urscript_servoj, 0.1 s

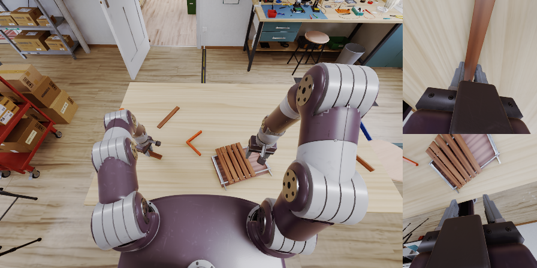R joints 7 13 31 118 0 17 0, 348 -225 1053, 0 0 -100, -13 -99 0, 60. L joints 19 81 15 60 -1 23 51, 488 333 794, -1 0 -100, 94 -35 -1, 26. Torso joints 859. Base. Camera 14 3 1723, 55 1 -83, 2 -100 0
servoj([0.1275, 0.2345, 0.5493, 2.0511, 0.0039, 0.3039, -0.0013]) # right
rq_move(93) # right
servoj([0.3281, 1.4191, 0.2702, 1.0436, -0.0114, 0.4010, 0.8980]) # left
rq_move(185) # left
set_torso([0.859])
set_base([0.000, 0.000, 0.0000])

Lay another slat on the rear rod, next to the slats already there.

servoj([0.3157, 1.3049, 0.2983, 1.1374, -0.0152, 0.3974, 0.8652]) # left
rq_move(197) # left
set_base([0.000, 0.000, 0.0001])
